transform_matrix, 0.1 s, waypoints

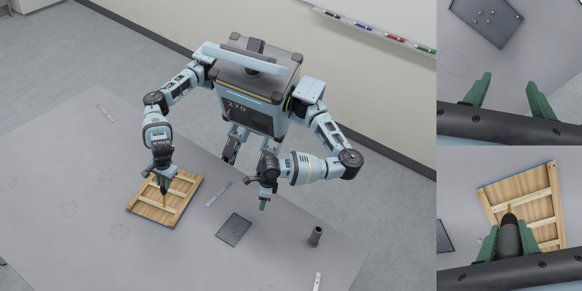R 628 -114 939, 0 0 -100, 1 -100 0, 31. L 452 258 891, 0 -1 -100, -94 -34 0, 59. Base. Camera 1486 517 2212, -65 -30 -70, -48 87 7
right matrix: 1.000 0.005 -0.003 0.628 0.005 -1.000 0.002 -0.114 -0.003 -0.002 -1.000 0.939; gripper: 0.031
left matrix: 0.343 -0.939 -0.002 0.452 -0.939 -0.343 -0.006 0.258 0.005 0.004 -1.000 0.891; gripper: 0.059
base: 0.000 0.000 0.000

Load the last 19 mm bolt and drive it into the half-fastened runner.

right matrix: 1.000 0.006 -0.003 0.628 0.006 -1.000 0.004 -0.114 -0.003 -0.004 -1.000 0.935; gripper: 0.000
left matrix: 0.337 -0.941 0.001 0.452 -0.941 -0.337 -0.007 0.257 0.007 0.002 -1.000 0.892
base: 0.000 0.001 0.000
